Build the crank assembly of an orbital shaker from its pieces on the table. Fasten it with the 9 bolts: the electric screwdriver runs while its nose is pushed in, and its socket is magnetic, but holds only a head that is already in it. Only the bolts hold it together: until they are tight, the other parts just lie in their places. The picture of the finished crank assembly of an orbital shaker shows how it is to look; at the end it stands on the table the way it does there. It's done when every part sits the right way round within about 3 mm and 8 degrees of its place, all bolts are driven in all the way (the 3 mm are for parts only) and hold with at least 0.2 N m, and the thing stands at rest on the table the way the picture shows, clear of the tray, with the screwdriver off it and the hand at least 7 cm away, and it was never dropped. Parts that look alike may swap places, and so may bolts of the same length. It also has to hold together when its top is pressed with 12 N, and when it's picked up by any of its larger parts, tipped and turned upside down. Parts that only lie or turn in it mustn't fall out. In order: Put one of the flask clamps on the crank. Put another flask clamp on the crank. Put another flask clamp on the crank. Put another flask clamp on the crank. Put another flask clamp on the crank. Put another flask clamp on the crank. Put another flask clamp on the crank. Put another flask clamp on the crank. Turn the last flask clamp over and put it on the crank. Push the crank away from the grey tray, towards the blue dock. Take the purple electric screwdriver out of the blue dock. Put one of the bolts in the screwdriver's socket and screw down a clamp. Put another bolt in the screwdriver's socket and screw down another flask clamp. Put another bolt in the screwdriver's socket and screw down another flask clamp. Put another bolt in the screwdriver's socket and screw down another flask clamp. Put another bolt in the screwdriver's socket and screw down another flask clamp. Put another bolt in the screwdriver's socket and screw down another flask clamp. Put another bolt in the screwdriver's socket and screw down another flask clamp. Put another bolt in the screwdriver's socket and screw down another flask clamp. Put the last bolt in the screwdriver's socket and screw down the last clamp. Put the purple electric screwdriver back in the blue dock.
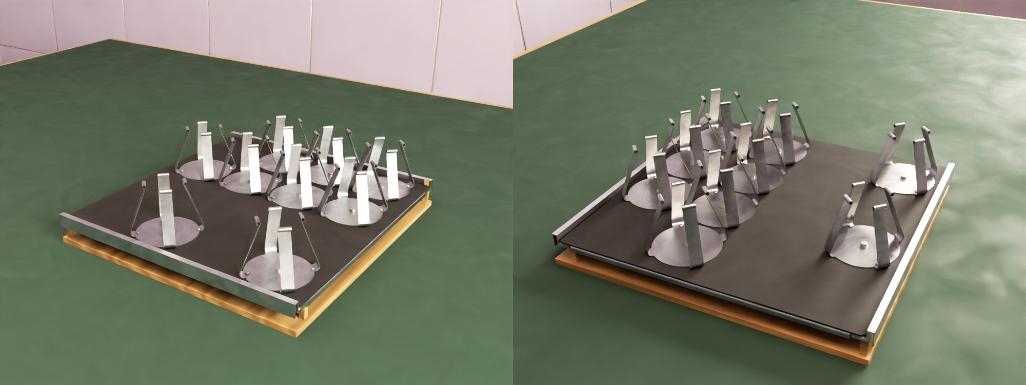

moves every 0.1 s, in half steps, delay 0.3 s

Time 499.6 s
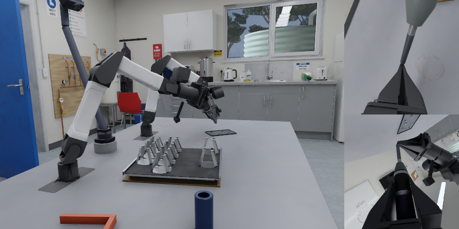C510 R539543543575524561445471578033 L553567561525572435414547520001

R509476501514516503500 L491464478470496490500
R511476500514516503500 L491464478470496489500
L491464478472498490500
L490464476
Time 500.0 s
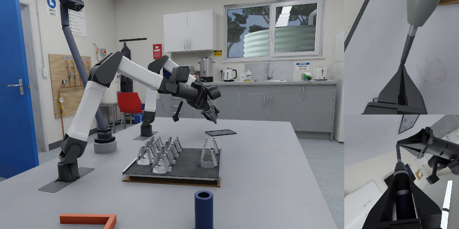C510 R539543543578525558451467580033 L553567560532568434415552511001

R511470500509508494500 L494468479481504495500
R513460501509508490500 L496476484486504497500
R512458502511506489500 L495480487490504497500
R512460502 L493484488
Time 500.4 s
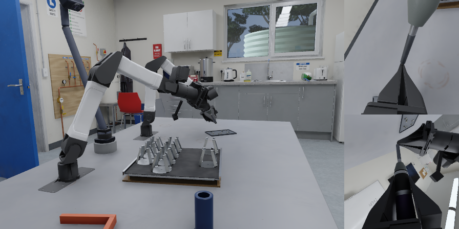C510 R539543543579526555455463581033 L553567560539564433417555504001

hold
hold
L491486488
hold
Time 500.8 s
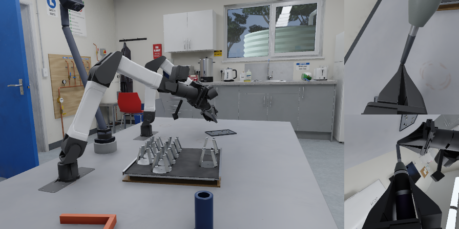C510 R540542543580525554457462582033 L554566560540563433417556503001

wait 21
R509466505 L491486488489506500500
R507472506507502491500 L488482486487508501500
R507478506506502493500 L487478484485510500500
R507482506507504497500 L484476481480508497500
R504482505508506499500 L481474480477506496500
R504482505509508501500 L483474479475504493500
R506478504511510500500 L488472481477502492500
R508476503513510501500 L491468482477502490500
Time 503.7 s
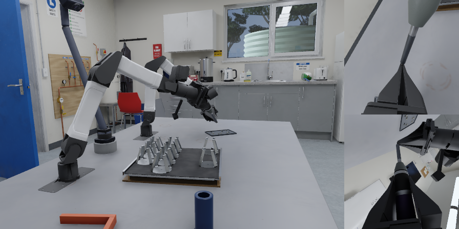C510 R540542543580526554458462582033 L554566560540562433418557503001

R508476503513512501500 L493468481478500487500
R508476503513512501500 L491468482478500487500
R508476503513510501500 L491470482478502487500
L493470481481504490500
